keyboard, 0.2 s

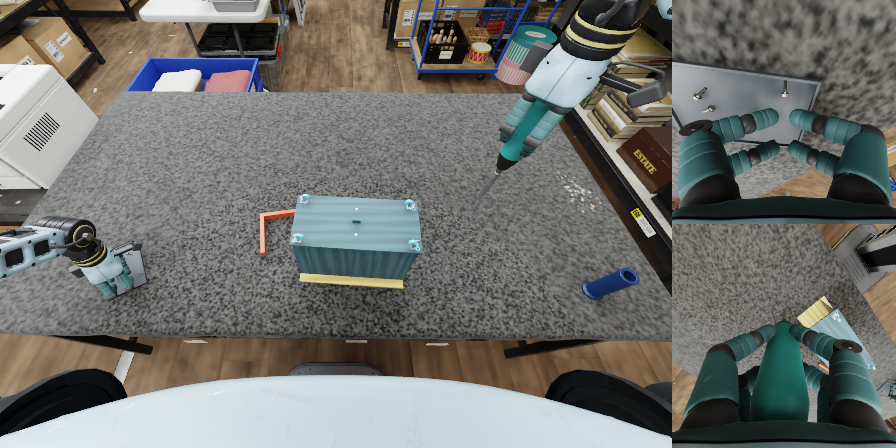R 287 286 333, 2 100 2, -71 3 -70, 12, tips 18 -15 129, 19 13 129, -19 7 128, -19 -8 128. L -552 673 239, -12 99 -9, 61 0 -80, 8, tips 19 12 109, 19 -12 110, -19 -12 109, -19 12 109. Base. Head 0 58. Camera 1445, 0 85 53, 100 0 0

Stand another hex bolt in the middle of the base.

R> x12 L> d6 f4 w4
